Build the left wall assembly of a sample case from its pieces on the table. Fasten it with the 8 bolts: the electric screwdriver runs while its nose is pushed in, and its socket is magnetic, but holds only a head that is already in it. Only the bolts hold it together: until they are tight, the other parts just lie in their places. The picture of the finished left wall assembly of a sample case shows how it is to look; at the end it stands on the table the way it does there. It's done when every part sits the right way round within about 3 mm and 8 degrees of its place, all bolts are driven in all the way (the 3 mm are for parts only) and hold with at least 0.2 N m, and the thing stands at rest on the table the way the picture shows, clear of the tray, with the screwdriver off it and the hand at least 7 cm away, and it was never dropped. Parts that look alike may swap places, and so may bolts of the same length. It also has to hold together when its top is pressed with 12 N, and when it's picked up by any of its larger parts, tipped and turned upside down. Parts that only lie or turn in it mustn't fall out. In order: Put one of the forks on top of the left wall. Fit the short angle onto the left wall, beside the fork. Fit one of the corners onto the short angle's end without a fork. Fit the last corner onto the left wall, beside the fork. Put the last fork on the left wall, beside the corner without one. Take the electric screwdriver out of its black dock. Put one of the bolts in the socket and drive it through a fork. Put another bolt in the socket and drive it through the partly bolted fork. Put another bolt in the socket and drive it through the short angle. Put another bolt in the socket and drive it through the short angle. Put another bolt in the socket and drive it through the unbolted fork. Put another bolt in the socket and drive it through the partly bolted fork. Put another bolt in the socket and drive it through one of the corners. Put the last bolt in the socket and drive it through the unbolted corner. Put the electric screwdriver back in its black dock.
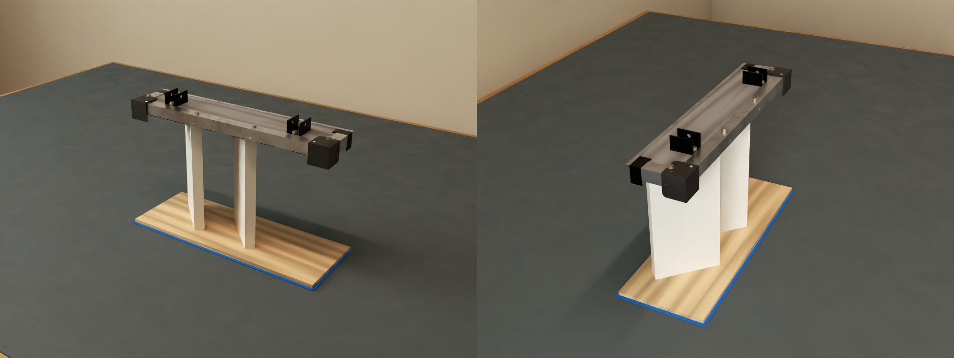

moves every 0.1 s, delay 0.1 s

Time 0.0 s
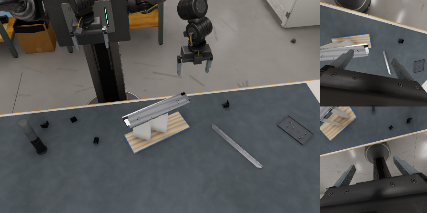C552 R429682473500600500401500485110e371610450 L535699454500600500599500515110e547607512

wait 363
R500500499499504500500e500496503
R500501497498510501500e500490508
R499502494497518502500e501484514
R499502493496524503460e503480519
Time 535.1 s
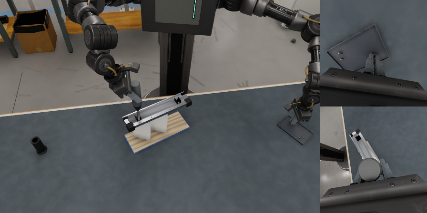C552 R480691413551586507516498401037e430634470 L667774442500600500501500600004e668672494

hold
hold
hold
R501501499
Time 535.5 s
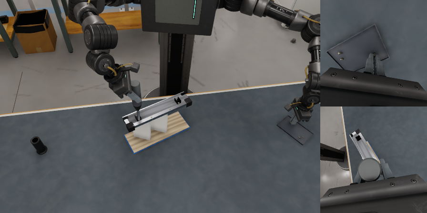C552 R480691413551586507516498401037e430634470 L667774442500600500501500600004e668672494

R502502499
R504503499501500500500
R503504500
hold
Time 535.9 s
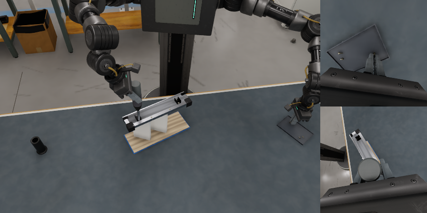C552 R481692413550586507516499401037e430634470 L667774442500600500501500600004e668672494

R500503501
R499503501
R499503500
R499504499
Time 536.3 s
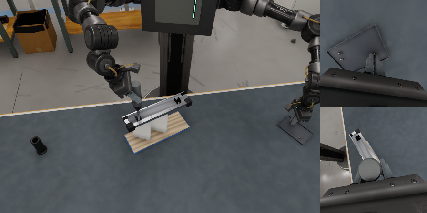C552 R481692413551586507516498401037e430634470 L667774442500600500501500600004e668672494

R499504498
R500504498
R501504497
hold
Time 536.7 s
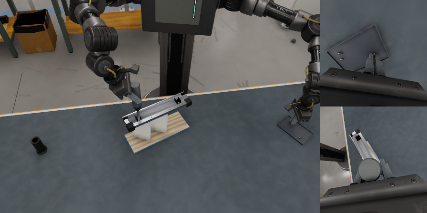C552 R480692413551586508516499401037e430634469 L667774442500600500501500600004e668672494

R502503497
R503504498
hold
R503504499
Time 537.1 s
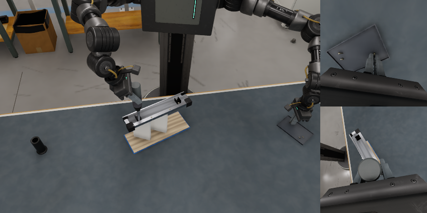C552 R481692412550586508515500401037e432634469 L667774442500600500501500600004e668672494

R501504499
R500504500
hold
hold
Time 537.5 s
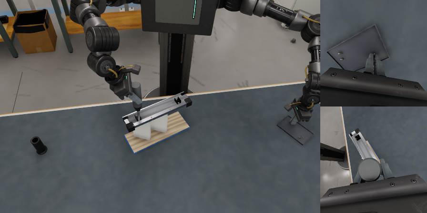C552 R481693413550586507516499401037e431634469 L667774442500600500501500600004e668672494

hold
R501504499
hold
hold
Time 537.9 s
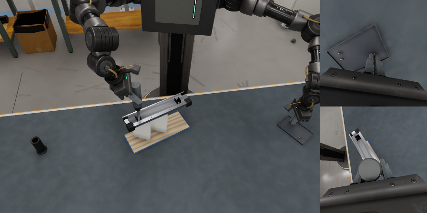C552 R481693413550586507516499401037e431634469 L667774442500600500501500600004e668672494

hold
hold
R501505499
hold
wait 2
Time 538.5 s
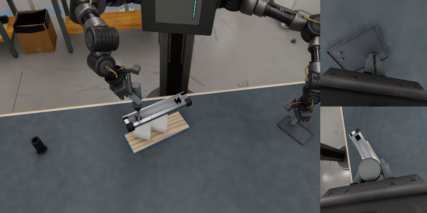C552 R481693413550586507516499401037e431635469 L667774442500600500501500600004e668672494

hold
hold
Re504515494
hold
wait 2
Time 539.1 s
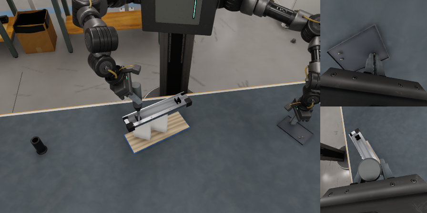C552 R481693413550586507516499401037e432637468 L667774442500600500501500600004e668672494

hold
hold
hold
hold
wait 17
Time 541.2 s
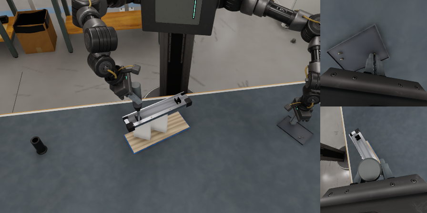C552 R481693413550586507516499401037e432637468 L667774442500600500501500600004e668672494

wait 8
R501504499 L500501500500500500508
R501501499
R501497499 L501500500
R501494499e500493502
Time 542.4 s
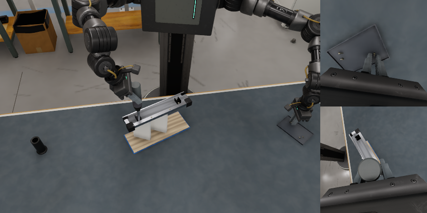C552 R481692413551586507516499401037e432637468 L667774442500600500501500600012e668672494

R501491500
R501484500e503485505
R502477500e506480506 L500499500
R505478501499499500500 L500493500
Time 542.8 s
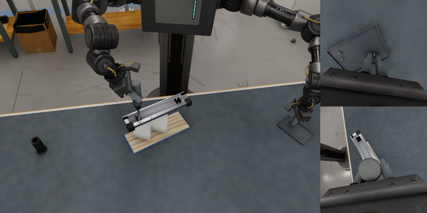C552 R481688412551586508516500401037e433634469 L667774442500600500501500600012e668672494

R511482502499498500500e507482505 L500488498501501500503
R518490504498496501500 L501487492505502500503
R526495507497494501500e504488504 L500491488507503501503
R536498509496492501500 L497497487508504503494e476492466
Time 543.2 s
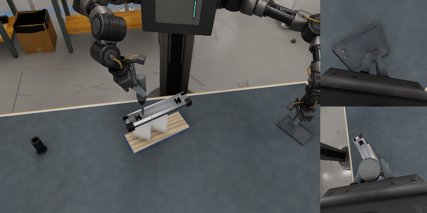C552 R487683414550586508520497402037e436627471 L667770440500600504503496600015e667671492

R543500512496491501500e513494500 L499498489506504504500e476486468
R550501516496490501500 L502497494503503505500
R551503518496490502500 L502499502500501504500e498494498
R552504521497490501500 L503501510496498501500
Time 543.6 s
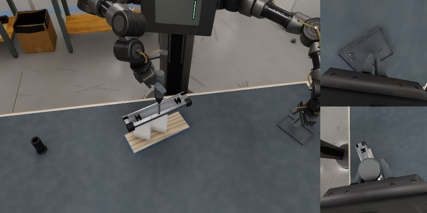C552 R505683418547588510532493406037e441624471 L667769436494599511508490599008e659667481

R550504522497492501500 L503500512493496496500
R549506523498493501500 L504500513492495494500
R549505524499493500500 L501498509493496495500
R548508524501493500500 L501499505
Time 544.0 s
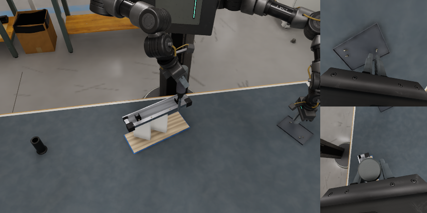C552 R526686428544589512543491410037e451625469 L668769441499600502503498600008e666665489

R548510524502493500500 L500500502499499499500
R548512526503493500500
R547511529503493499500 L500500500
R545511532504493498500
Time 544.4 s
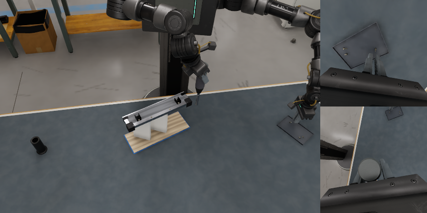C552 R545691438542589519552493415037e465628468 L669769442500600500501500600008e668665493

R541511531505493498500
R535510526505493499500
R529510521504494499500
R521512516503496499500
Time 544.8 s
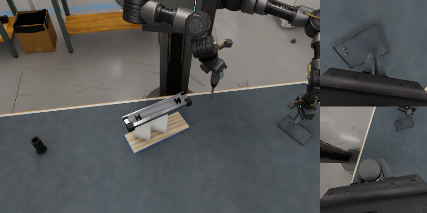C552 R562696450541586529560498420037e479633468 L669769442500600500501500600008e668665493

R513513511502497499500
R506514505
R501515502
R499510501
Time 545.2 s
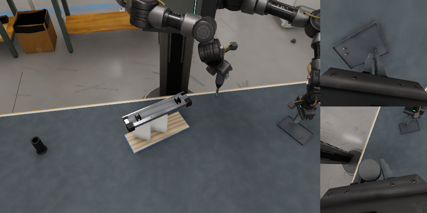C552 R567702453541585533563499422037e485637468 L669769442500600500501500600008e668665493

hold
hold
hold
hold
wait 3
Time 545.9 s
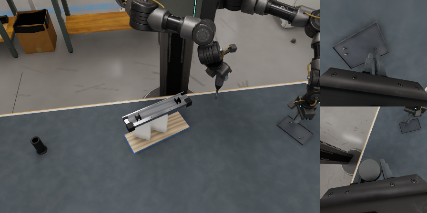C552 R567704454541585532563499422037e485639468 L669769442500600500501500600008e668665493

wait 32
L499501501500497500500
L497504502500491500500
L495506503500487500500
L495506503500486500500
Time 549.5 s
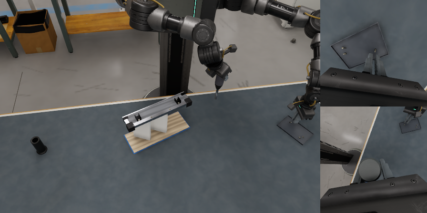C552 R567704454541585532563499422037e485639468 L668770442500600500493500600008e668665493

L496506502500490500500
L498506501
L499506500499499500500
L500506501
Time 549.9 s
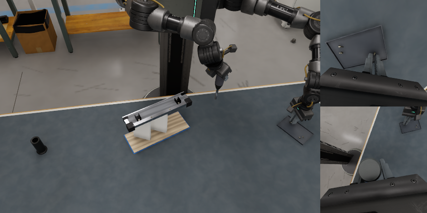C552 R567704454541585532563499422037e485639468 L667773443500600500482500598008e668667492

L500507501
L500507500
hold
L500506500
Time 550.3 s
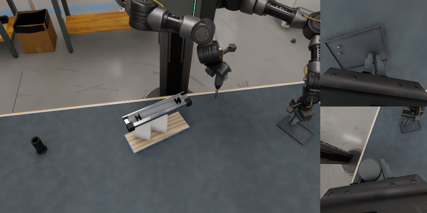C552 R566703454541585532563499422037e485639468 L667774443500600499481501598008e667668492

L500505500
hold
hold
hold
R501499499
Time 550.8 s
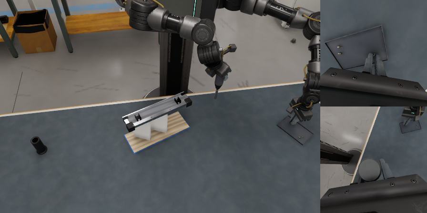C552 R567704454541585532563499422037e485639468 L667774443500600499481501598008e667668492

hold
hold
Le503515506
L500504500500500500503
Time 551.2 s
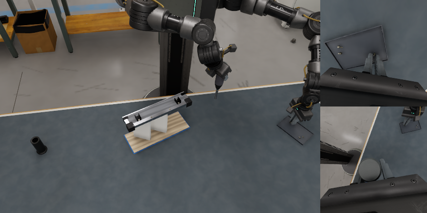C552 R567704454541585532563499422037e485639468 L667774443500600500481500598008e667668492

L500504501500500500503
L500504500500500500503
L499504501500500500496
hold
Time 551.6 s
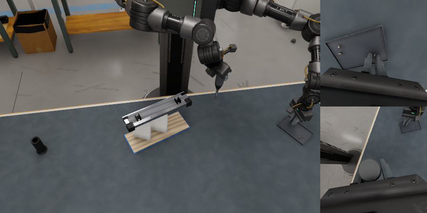C552 R567704454541585532563499422037e485640468 L667774442500600500481500598011e668671494

hold
L500504500500501500495
hold
L500504499500500500500
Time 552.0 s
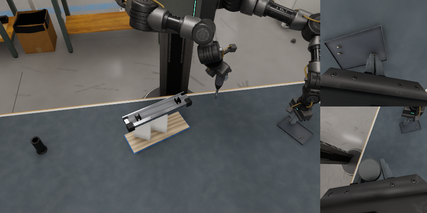C552 R567704454541585532563499422037e485640468 L667774443500600500482500598002e668671494

hold
hold
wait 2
Le500509503
hold
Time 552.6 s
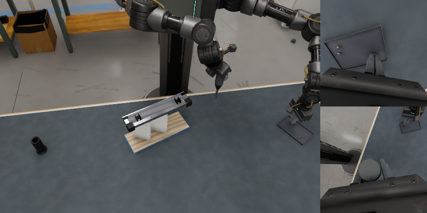C552 R567704454541585532563499422037e485640468 L667774443500600500481500598002e668671494

hold
L501504500
hold
hold
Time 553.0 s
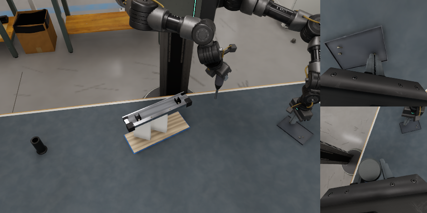C552 R567704454541585532563499422037e485639468 L666774443500600500481500598002e668673495

hold
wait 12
L500498501
L499490501
L495485501501500502500
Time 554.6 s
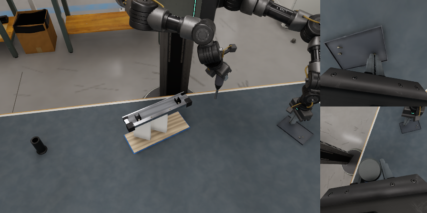C552 R567704454541585532563499422037e485639468 L666774443500600500481500598002e669673495

L488484501502500504500
L476488501504501506500
L466492499505501508500
L456495498507501511500
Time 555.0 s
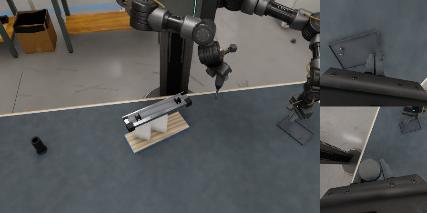C552 R567704454541585532563499422037e485639468 L662769443495600502482497598002e669671495

L450496500508501514500
L445495500507502518500
L442493500505503521500
L440491500503503523500
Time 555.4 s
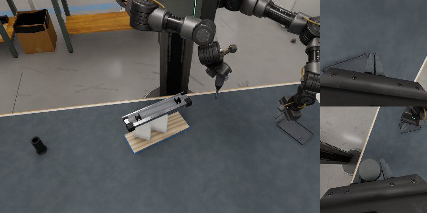C552 R567704453541585532563499422037e485639468 L642767442477597512485484598002e665672489

L440490501501504525500
L441490502500505528500
L441489503499505530500e498512499
L441487504498506532500
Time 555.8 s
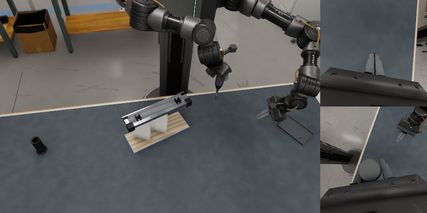C552 R567704454541585532563499422037e485639468 L618763442447583517498479598002e662676486

L441485507498507533500
L441484509499507534500
L442484511499508535500
L445484513499508535500
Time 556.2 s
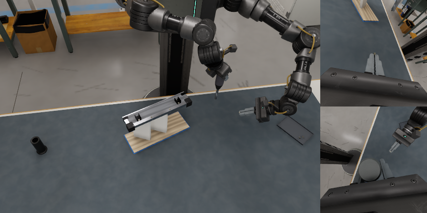C552 R567704454541585532563499422037e485639468 L594757445418553522516483597002e660684485

L447484514499508534500
L453485514500507529500
L459486513500506523500
L468488510500504515500
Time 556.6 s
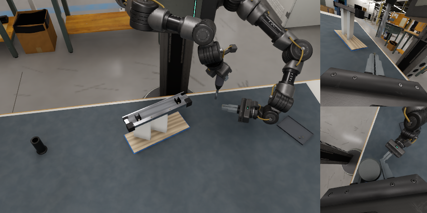C552 R567704453541585532563499422037e485639468 L573751450406512532532495595002e652697482

L477492508
L487495505
hold
hold
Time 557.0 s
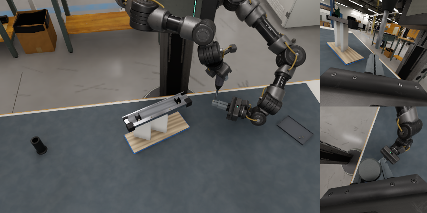C552 R567704454541585532563499422037e485639468 L563747453407500536536500593002e649703482

hold
hold
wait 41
L499500501499500500509
L501497500
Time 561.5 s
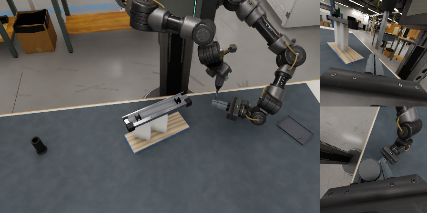C552 R567704454541585532563499422037e485639468 L563747453407500536536500593002e649703482

L504493500
L504490500
L502491500
L500492500
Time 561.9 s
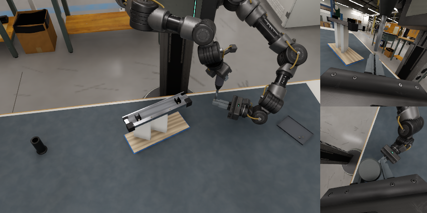C552 R567704454541585532563499422037e485639468 L564745453407500535535500593002e650702483

L500493500
L500494500
hold
L500496499
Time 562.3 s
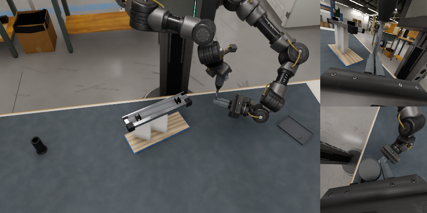C552 R567703453541585532563499422037e485639468 L564743453407501535535500593002e651701484

L501497499
hold
hold
hold
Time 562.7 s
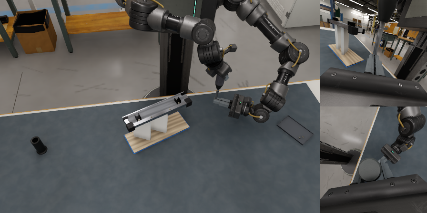C552 R567703453542585532563498422037e484639468 L564742453407501536536500593002e652700483

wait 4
L501497500
L502496499
L503495499
hold
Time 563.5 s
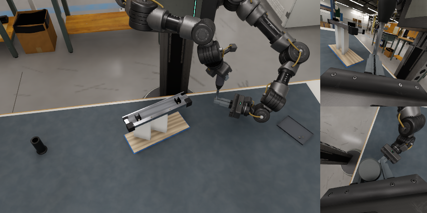C552 R567703453542585532563498422037e484639468 L565742452407501536536500593003e652700483

L502496500500500501509
L501496500
L501497500
hold
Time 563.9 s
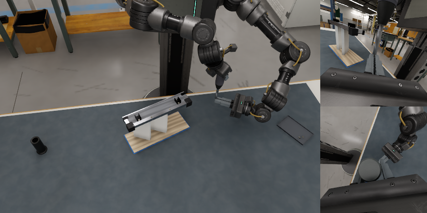C552 R567703453541585532563499423037e485639468 L566741452407501536536500593003e652699483

L500498500
hold
hold
R500498500500500500500 L500499500500500500500
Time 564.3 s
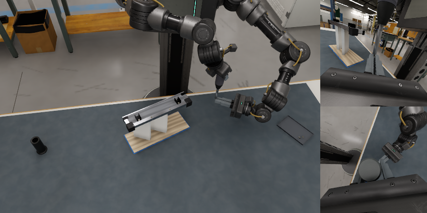C552 R567703453541585533563499423037e485639468 L566741452407501536536500593002e652699483

R500498500 L499499500
L499499501500500500497
hold
hold
